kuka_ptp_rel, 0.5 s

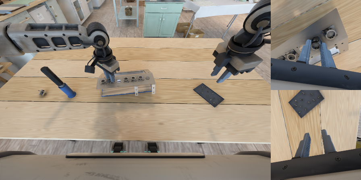R joints 92 71 -84 121 -95 104 -49, 370 -334 213, 3 -21 -98, -99 -13 0, 28. L joints 91 36 -98 104 -94 84 -149, 432 128 136, 3 4 -100, 61 79 5, 23. Torso joints 385. Base. Head 0 55. Camera 112 0 487, 57 0 -82, 0 -100 0

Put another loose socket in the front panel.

L: PTP_REL {A1 -1.87, A2 1.11, A3 0.39, A4 -1.50, A5 1.07, A6 -2.02, A7 -2.77}
L: GRIP(0.0)
